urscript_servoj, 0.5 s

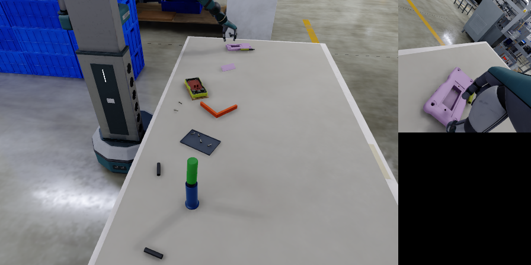R joints 71 74 57 11 3, 320 -694 832, 3 1 -100, 29 -96 0, 31, tips 15 15 124, 15 78 126, 6 44 74. Torso joints 710. Base. Camera -1454 -726 1551, 74 10 -66, 13 -99 0
servoj([1.2358, 1.2990, 1.0034, 0.1910, 0.0526])
rq_move(173)
set_thumb([0.015, 0.015, 0.124])
set_index([0.015, 0.078, 0.126])
set_middle([0.006, 0.044, 0.074])
set_torso([0.710])
set_base([0.000, 0.000, 0.0000])

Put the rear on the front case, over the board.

servoj([1.2289, 1.3846, 0.9280, 0.1787, 0.0634])
rq_move(174)
set_thumb([0.015, 0.015, 0.125])
